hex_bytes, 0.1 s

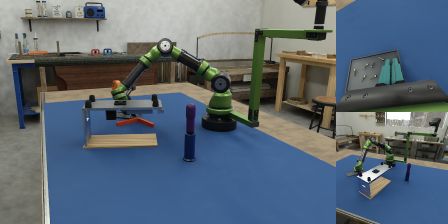R -175 451 1563, 25 64 72, 94 0 -33, 7. Camera 473, 0 27 96, 100 -1 0

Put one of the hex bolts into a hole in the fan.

8048017FE800800800EEE
